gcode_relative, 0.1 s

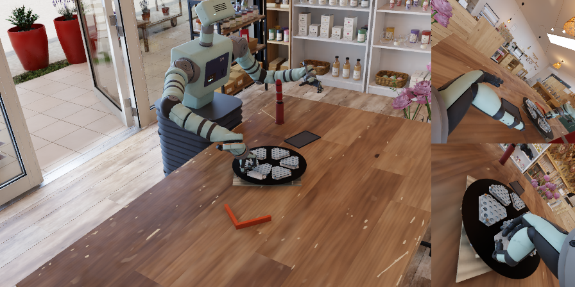R 536 -369 38, -1 -4 -100, 19 98 -4, 8, tips 14 25 91, 15 54 91, 6 37 62. L 476 295 155, 0 -100 -3, -100 0 10, 81, tips 13 10 103, 18 -88 105, 4 -90 106. Base. Camera 1387 -1623 1007, -55 68 -48, 80 60 -7

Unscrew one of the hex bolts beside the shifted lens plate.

T1 G91 G1 X0.5 Y0.3 Z-0.3 A-0.1 B-0.4 C-7.6 S7.7
